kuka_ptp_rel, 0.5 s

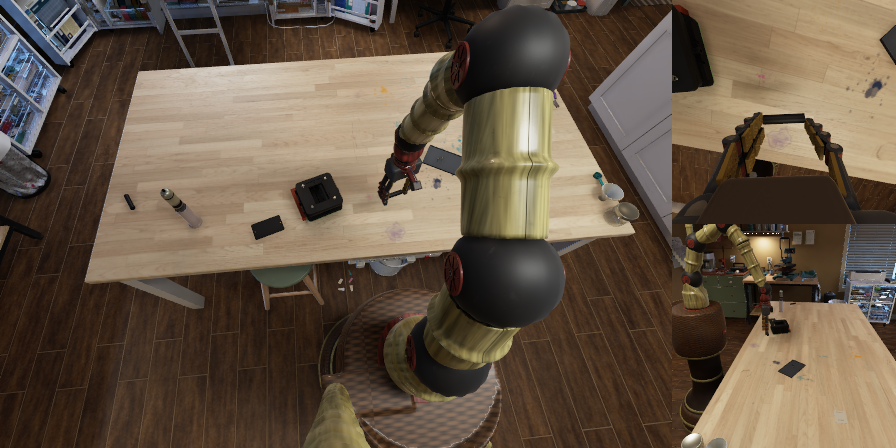R joints 6 19 33 102 -2 25 -20, 523 -53 121, -1 -2 -100, 28 -96 2, 66. Torso joints 271. Base. Camera 38 185 980, 41 -4 -91, -9 -100 0

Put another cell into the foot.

PTP_REL {A1 -12.04, A2 2.07, A3 -1.08, A4 -3.17, A5 0.79, A6 2.10, A7 -27.40}
GRIP(56.9)
